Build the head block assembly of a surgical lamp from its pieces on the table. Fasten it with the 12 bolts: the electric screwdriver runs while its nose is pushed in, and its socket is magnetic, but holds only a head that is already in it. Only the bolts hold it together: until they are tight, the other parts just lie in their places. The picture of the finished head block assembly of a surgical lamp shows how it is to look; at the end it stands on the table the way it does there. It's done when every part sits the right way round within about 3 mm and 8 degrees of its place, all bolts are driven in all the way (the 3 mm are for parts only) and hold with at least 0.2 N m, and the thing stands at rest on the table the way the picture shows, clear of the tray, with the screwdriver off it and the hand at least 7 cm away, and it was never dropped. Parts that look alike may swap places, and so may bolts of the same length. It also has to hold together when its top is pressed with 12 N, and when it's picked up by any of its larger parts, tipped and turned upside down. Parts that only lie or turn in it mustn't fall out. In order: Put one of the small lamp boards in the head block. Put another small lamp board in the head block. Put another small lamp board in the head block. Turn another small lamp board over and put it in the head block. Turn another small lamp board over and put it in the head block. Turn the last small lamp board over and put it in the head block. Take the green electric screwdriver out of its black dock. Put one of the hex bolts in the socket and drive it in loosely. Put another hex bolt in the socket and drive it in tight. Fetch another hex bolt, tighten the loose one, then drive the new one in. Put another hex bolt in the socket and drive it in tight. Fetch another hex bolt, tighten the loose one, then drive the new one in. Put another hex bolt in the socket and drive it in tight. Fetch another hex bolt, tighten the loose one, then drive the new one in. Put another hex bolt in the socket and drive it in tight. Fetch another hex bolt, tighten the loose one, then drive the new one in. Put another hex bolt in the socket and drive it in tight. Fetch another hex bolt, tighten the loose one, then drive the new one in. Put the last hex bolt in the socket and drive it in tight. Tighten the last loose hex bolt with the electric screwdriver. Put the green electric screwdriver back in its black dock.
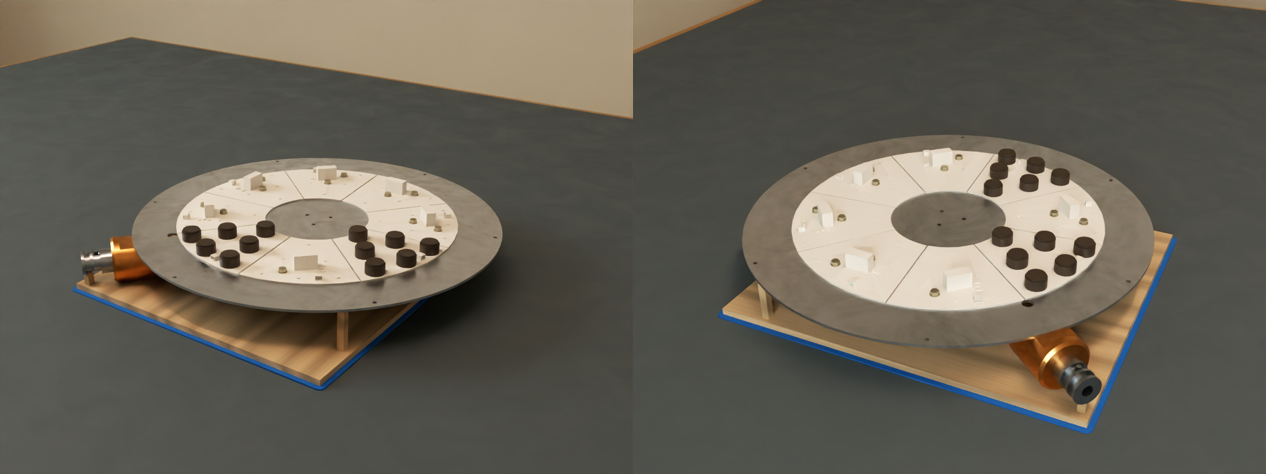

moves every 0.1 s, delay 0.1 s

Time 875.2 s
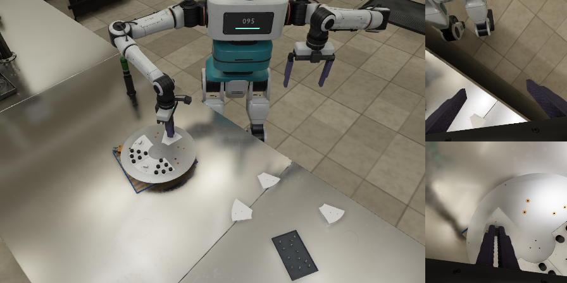C549 R458739469500600500479500402008e411655525 L590684487500600500600500505128e653634523

hold
R500502499500500500500
R500502499
hold
hold
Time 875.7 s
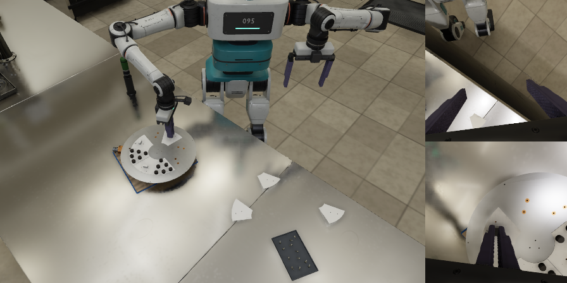C549 R458739469500600501479501402008e411655525 L590684487500600500600500505128e653634523

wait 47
R500502500500500500515
R500502500500500500506
hold
hold
hold
R500496500
R500490500
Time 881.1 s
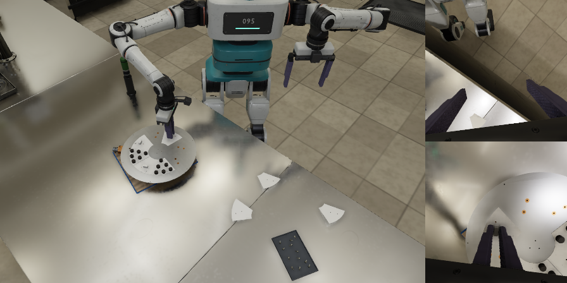C549 R458740469500600501479501402014e411655525 L590684487500600500600500505128e653634523

R501480500
R504472502
R510471507
R517474512
R517481513
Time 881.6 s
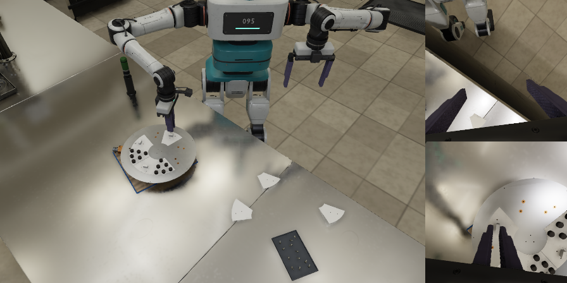C549 R460728470500600500479500402014e411652526 L590684487500600500600500505128e653634523

R513488510e501492499
R507493505
hold
hold
hold
